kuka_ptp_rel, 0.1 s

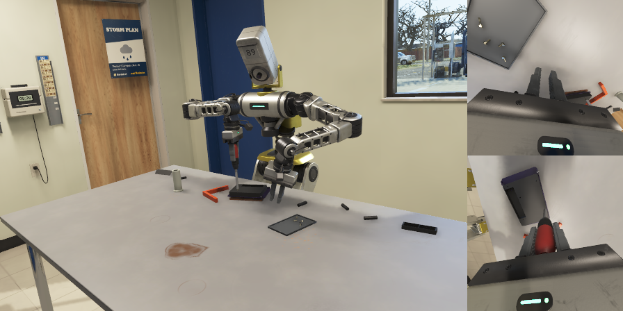R joints 92 2 -87 91 91 -93 -23, 374 74 192, 0 0 -100, 93 38 0, 30. L joints 58 68 -67 93 94 -76 39, 435 333 77, 1 -30 -95, 31 -91 29, 18. Torso joints 382. Base. Camera 1415 1137 549, -68 -70 -23, -70 71 -9

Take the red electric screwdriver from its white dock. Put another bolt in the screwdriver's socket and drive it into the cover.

R: PTP_REL {A1 -0.02, A2 -0.01, A3 -0.01, A4 -0.07, A5 0.00, A6 0.00, A7 -0.06}
R: GRIP(20.2)
L: PTP_REL {A1 0.35, A2 0.17, A3 -0.54, A4 -0.60, A5 -2.51, A6 -1.86, A7 -7.09}
